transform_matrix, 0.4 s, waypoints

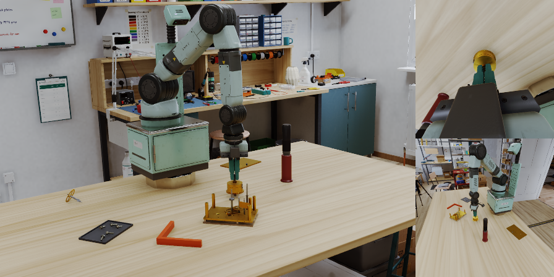R 301 98 77, 0 0 -100, -50 -87 0, 6. Camera 1736 -913 624, -82 52 -23, 54 84 -4
matrix: 0.866 -0.501 0.003 0.301 -0.501 -0.866 -0.001 0.098 0.003 -0.001 -1.000 0.077; gripper: 0.006

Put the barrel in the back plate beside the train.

matrix: 0.919 -0.394 0.002 0.308 -0.394 -0.919 0.000 0.089 0.002 0.000 -1.000 0.126; gripper: 0.000
